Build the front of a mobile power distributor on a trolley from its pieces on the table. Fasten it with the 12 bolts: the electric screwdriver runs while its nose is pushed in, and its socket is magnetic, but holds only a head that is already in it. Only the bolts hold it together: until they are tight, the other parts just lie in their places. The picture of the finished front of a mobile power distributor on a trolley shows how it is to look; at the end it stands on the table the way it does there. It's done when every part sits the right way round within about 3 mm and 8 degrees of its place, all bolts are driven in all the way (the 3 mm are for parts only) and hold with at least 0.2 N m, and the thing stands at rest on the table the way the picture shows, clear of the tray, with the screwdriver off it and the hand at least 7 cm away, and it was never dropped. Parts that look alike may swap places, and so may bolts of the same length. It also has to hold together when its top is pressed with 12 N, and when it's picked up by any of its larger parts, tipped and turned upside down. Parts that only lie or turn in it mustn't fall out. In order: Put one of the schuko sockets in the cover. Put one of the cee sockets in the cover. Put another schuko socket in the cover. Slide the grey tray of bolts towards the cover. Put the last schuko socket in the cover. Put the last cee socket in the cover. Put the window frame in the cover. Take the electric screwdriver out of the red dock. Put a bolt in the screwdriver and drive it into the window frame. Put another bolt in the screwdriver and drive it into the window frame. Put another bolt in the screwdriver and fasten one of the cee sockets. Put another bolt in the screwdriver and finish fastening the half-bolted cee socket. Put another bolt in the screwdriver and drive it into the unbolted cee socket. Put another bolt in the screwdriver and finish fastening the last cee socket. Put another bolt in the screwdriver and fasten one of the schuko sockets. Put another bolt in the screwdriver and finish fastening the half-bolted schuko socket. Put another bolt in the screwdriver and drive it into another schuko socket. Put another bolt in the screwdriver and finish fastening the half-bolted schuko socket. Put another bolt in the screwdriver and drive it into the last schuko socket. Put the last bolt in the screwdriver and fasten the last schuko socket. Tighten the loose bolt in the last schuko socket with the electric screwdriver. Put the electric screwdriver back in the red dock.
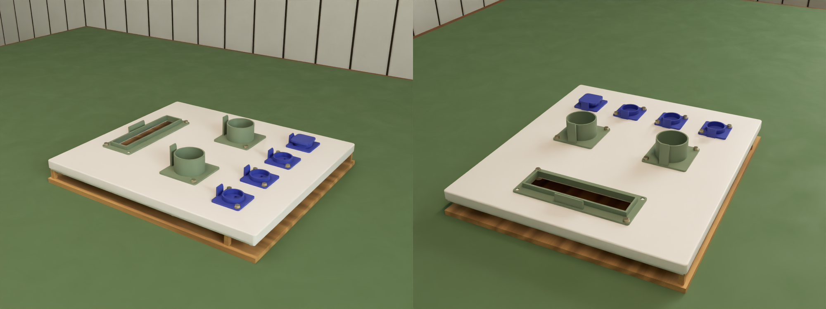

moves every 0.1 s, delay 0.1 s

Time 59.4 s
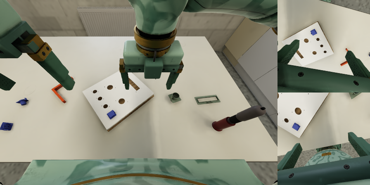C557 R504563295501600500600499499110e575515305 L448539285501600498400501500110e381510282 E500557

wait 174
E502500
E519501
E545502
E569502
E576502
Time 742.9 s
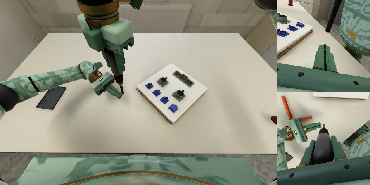C558 R479558308501600499581499442034e551504304 L477605308581517443443499418001e391565287 E500558

R499505500 L501500499
hold
hold
hold
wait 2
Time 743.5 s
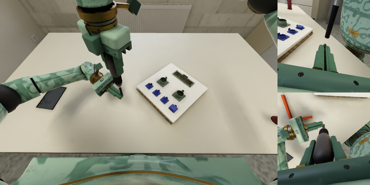C558 R478560308501600499581499442034e551505304 L477605308580517443442499418001e391565287 E500558

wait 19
R500499500
R500501500
R500502500
R499503500
R498503500
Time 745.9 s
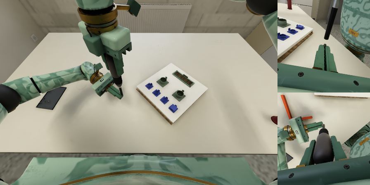C558 R478561309501600499581499442034e551506304 L477605308580517443442499418001e391565287 E500558

R498503500
R498503501
R499502501
R499501500
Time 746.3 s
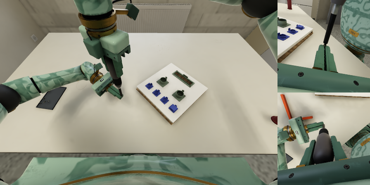C558 R477563309501600499581499442034e550507305 L477605308580517443442499418001e391565287 E500558

R500501500 L500499499
R500501500
R500502499
R500503498
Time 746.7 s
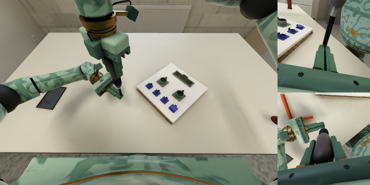C558 R477564309501600499581499442034e550508305 L477605308580517443442499418001e391565287 E500558

R500503498
R501504498
R501504499
R501504499
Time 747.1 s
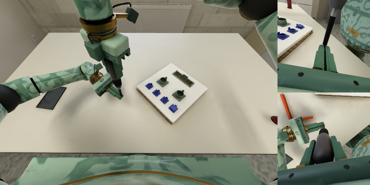C558 R477565309501600499581499442034e550508305 L477605308580518443442499418001e391565287 E500558

R500503500
hold
hold
R500500499501501500500
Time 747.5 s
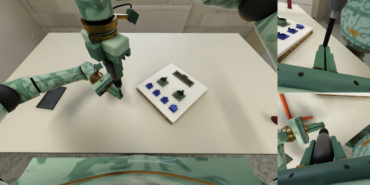C558 R477565309501600499582499442034e550509305 L477605308580518443442499418001e391565287 E500558

R500498499
R500498499
R500499500
hold
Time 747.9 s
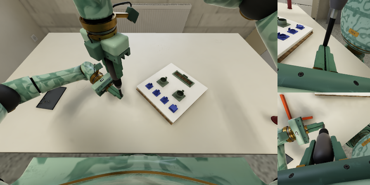C558 R477564309501600499581499441034e550508305 L477605308580517443442499418001e391565287 E500558

hold
hold
hold
hold
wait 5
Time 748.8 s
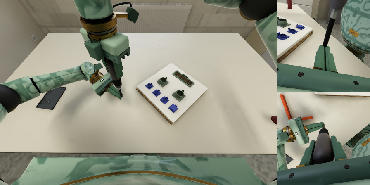C558 R477564309501600499581499441034e550508305 L477605308581517443442499418001e391565287 E500558

hold
hold
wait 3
L500499499500500499521
Le500497502
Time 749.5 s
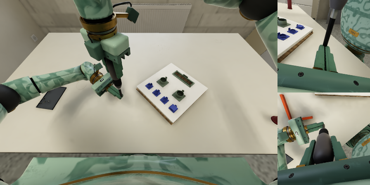C558 R477565309501600499581499441034e550508305 L477605308581517443442500418018e391565287 E500558

hold
hold
hold
hold
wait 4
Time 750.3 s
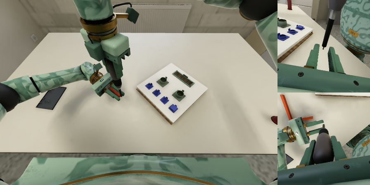C558 R477565309500600500581499441034e550508305 L477605308581516443442500418022e391564288 E500558

hold
hold
hold
hold
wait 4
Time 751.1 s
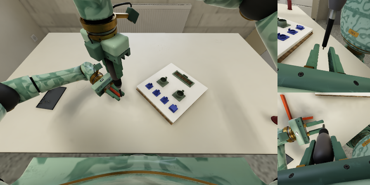C558 R477565309500600500581499441034e550508305 L477605308581516443442500418022e391564288 E500558

hold
hold
hold
hold
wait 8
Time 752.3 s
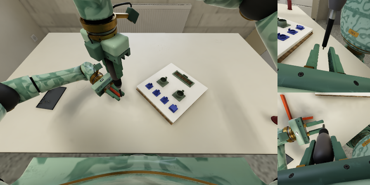C558 R477565309500600500581499441034e550508305 L477605308581516443442500418022e391564288 E500558

hold
hold
hold
hold
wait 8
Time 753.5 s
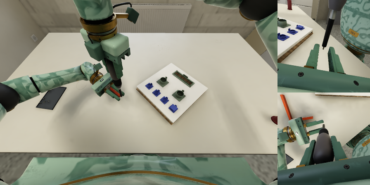C558 R477565309500600500581499441034e550508305 L477605308581516443442500418022e391564288 E500558

hold
hold
hold
hold
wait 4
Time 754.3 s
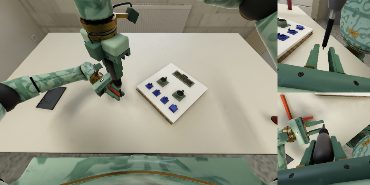C558 R477565309500600500581499441034e550508305 L477605308581516443442500418022e391564288 E500558

hold
R501498499
R500495499
R500492499
R502490499
R506489500
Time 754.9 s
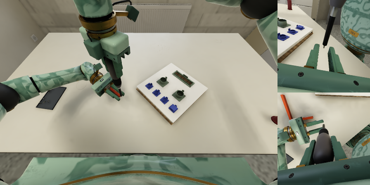C558 R477563309501600500581499441034e550507304 L477605308581516443442500418022e391564288 E500558

R514491502
R522495504e521501502
R533499506 L499499502500500501500
R541502507 L499499504501500502493
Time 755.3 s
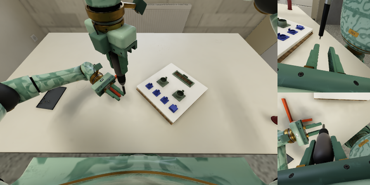C558 R484561311500600500581500441034e560507305 L477605308581516443442500418022e392564288 E500558

R546503508 L506500503502499503500
R549502508 L515501500502497505500
R550501509 L528501496503496507500
R550499509 L540501492505495509500
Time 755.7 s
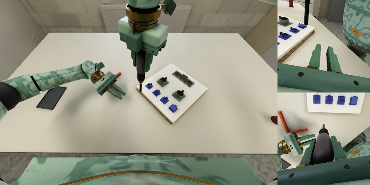C558 R504562314500600500581500441034e579508302 L481605309581523446445498417015e393563289 E500558

R550500509 L546501490505494510500
R550503508 L548502489505494510500
R548509508 L549503489506494510500
R546515507 L549505490506493510500
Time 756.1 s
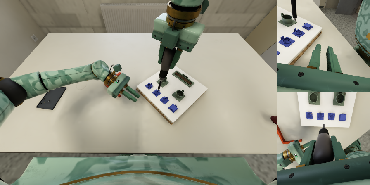C558 R526564319500600500581500441034e597510295 L500606305580538454452497413015e400563295 E500558

R539519506 L548508490506493509500e529490520
R531521505500499500500 L545511491506493508500
R521522504 L538514492505493507500
R513520503 L531517493504494506500
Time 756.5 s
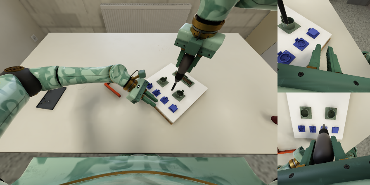C558 R541572321500600500581500442034e608516289 L520610301578552466461499408015e413559302 E500558

R506516501 L521518495503496504500
R501511499 L512517497502498503500
R499506499 L505514499
L501511499
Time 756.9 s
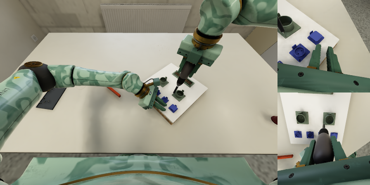C558 R544579322500600500581500442034e609519289 L528617299577557471465500406015e421560304 E500558

L499508500
R500498499 L499505500
hold
hold
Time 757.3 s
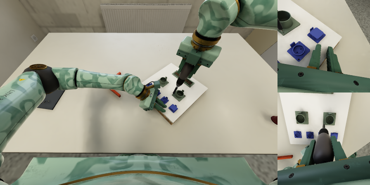C558 R544580322500600500581500442034e609519289 L528620300577557471465500406015e421562303 E500558

hold
hold
hold
hold
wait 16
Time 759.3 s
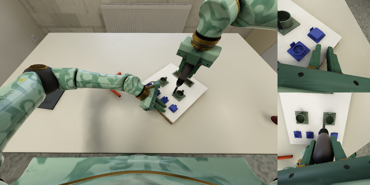C558 R544580322500600500581500442034e609519289 L528620300577557471465500406015e421562303 E500558

hold
R500500499
R500501499
R500502500
R500502500
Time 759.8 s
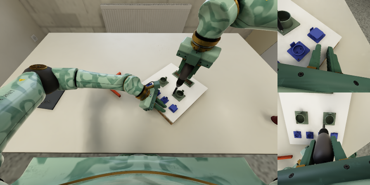C558 R544581322500600500582500442034e609519289 L528620300577557471465500406015e421562303 E500558

R500502500
R500502500
hold
R500500499
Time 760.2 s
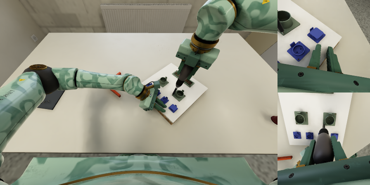C558 R544582322500600500581500442034e609520289 L528620300577557471465500406015e421562303 E500558

R499500499
R499501500
hold
R500499499
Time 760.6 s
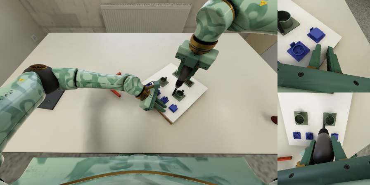C558 R543583322501600500581499442034e609520289 L528620300577557471465500406015e421562303 E500558

R500499499
hold
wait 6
R500500499
R500502499
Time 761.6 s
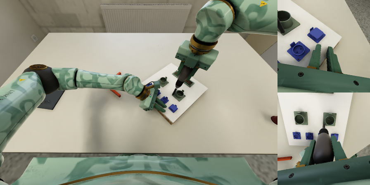C558 R543583322500600500581500442034e609520289 L528620300577557471465500406015e421562303 E500558

R500503500
R500503500
R499505500
R499505500
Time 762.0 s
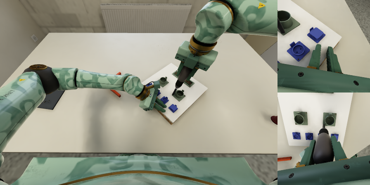C558 R543584322501600500581499442034e609521289 L528620300577557471465500406015e421562303 E500558

R500504499
hold
R501503499
hold
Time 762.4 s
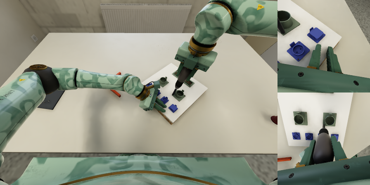C558 R544584322501600500581500442034e609521289 L528620300577557471465500406015e421562304 E500558

R501503500
R500503500499500500500
hold
hold
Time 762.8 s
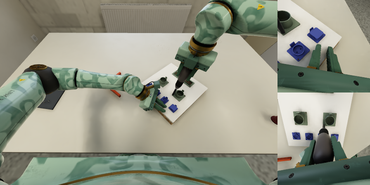C558 R544584322501600500581499442034e609521289 L528620300577557471465500406015e421562303 E500558

hold
hold
R500501499
R500499499
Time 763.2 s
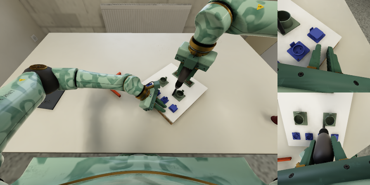C558 R544584322501600500581499442034e609521289 L528620300577557471465500406015e421562303 E500558

hold
hold
hold
hold
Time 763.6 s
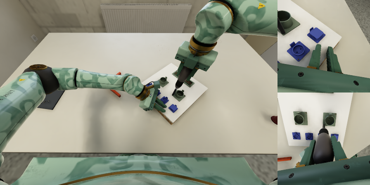C558 R544584322501600500581499442034e609521289 L528620300577557471465500406015e421562303 E500558

hold
hold
hold
hold
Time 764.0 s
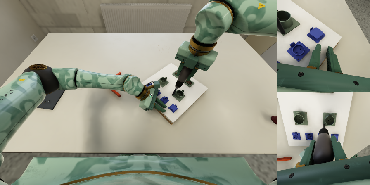C558 R544584322501600500581499442034e609521289 L528620300577557471465500406015e421562303 E500558

R500502500 L500503500
R500503500 L500504500
R500504499 L500505500
hold
